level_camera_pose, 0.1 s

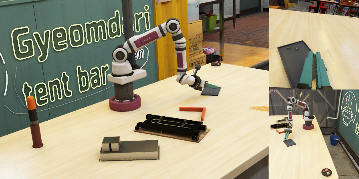R 392 705 2104, 76 40 52, 58 -3 -82, 6. Camera 748, -2 31 95, 100 7 0
R598676776576540552558497418006

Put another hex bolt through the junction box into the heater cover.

R599675763573547550559492420004
